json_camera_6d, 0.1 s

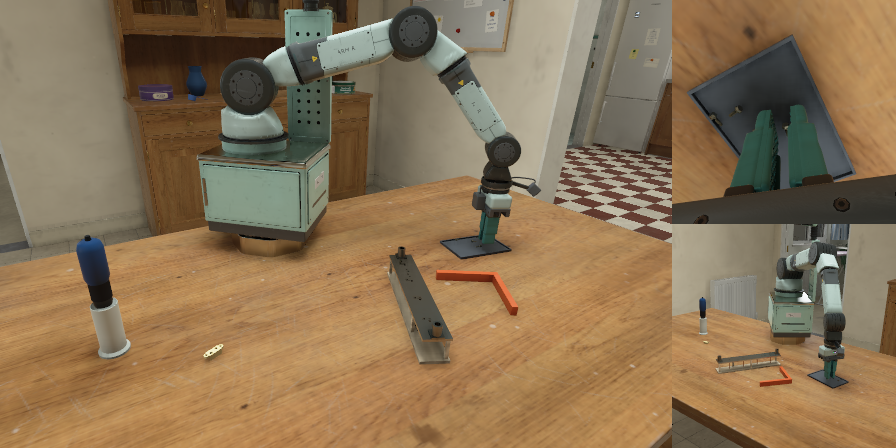R 378 32 1044, -1 92 40, 4 40 -91, 13. Camera 472, 2 -92 -40
{"arm": {"position": [0.378, 0.032, 1.044], "rotation": [0.999, -0.002, 0.041, 0.039, 0.403, -0.914], "gripper": 0.013}}

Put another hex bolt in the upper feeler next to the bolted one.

{"arm": {"position": [0.379, 0.037, 1.047], "rotation": [0.999, -0.002, 0.042, 0.039, 0.403, -0.914], "gripper": 0.013}}
